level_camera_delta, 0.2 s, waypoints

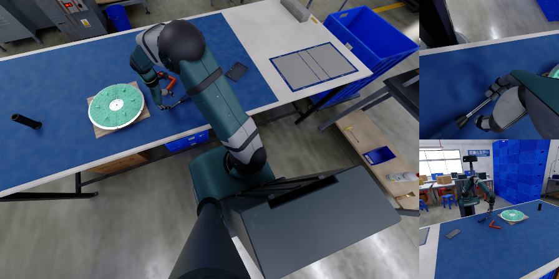R -210 632 474, 46 80 39, -39 57 -72, 44, tips 15 20 124, 21 78 125, 4 81 125. Base. Camera 697, 0 93 36, 100 0 0

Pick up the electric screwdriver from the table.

R513498511516542512514t499490500i500505500m500502500 B500500500
